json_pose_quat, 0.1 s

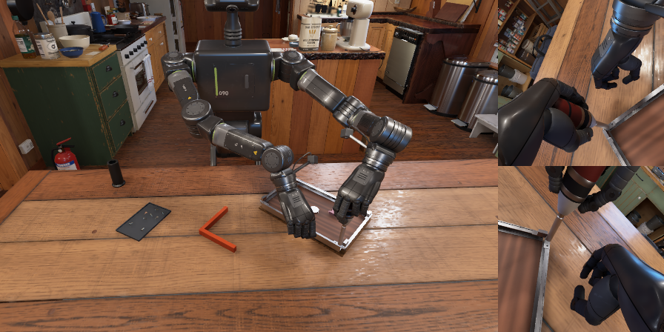R 619 180 59, -3 7 -100, 93 36 0, 4, tips 18 33 106, 18 61 107, 7 43 74, -10 41 66, -22 39 60. L 646 283 150, -2 3 -100, -63 78 4, 26, tips 14 -25 124, 23 -65 125, 6 -66 125, -10 -44 56, -22 -42 51. Base. Camera 1194 1 658, -84 5 -54, 5 100 0
{"right": {"position": [0.619, 0.180, 0.059], "rotation": [0.033, -0.565, -0.824, -0.022], "gripper": 0.004, "thumb": [0.018, 0.033, 0.106], "index": [0.018, 0.061, 0.107], "middle": [0.007, 0.043, 0.074], "ring": [-0.010, 0.041, 0.066], "little": [-0.022, 0.039, 0.060]}, "left": {"position": [0.646, 0.283, 0.150], "rotation": [0.005, 0.335, -0.942, -0.019], "gripper": 0.026, "thumb": [0.014, -0.025, 0.124], "index": [0.023, -0.065, 0.125], "middle": [0.006, -0.066, 0.125], "ring": [-0.010, -0.044, 0.056], "little": [-0.022, -0.042, 0.051]}, "base": [0.000, 0.000, 0.000]}

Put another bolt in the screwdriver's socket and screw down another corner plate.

{"right": {"gripper": 0.003, "thumb": [0.018, 0.033, 0.107], "index": [0.018, 0.061, 0.108], "middle": [0.007, 0.043, 0.073], "ring": [-0.010, 0.041, 0.067], "little": [-0.021, 0.039, 0.059]}, "left": {"position": [0.646, 0.283, 0.144], "rotation": [0.006, 0.335, -0.942, -0.020], "gripper": 0.011, "thumb": [0.017, -0.054, 0.113], "index": [0.022, -0.054, 0.122], "middle": [0.006, -0.055, 0.121], "little": [-0.021, -0.042, 0.051]}}
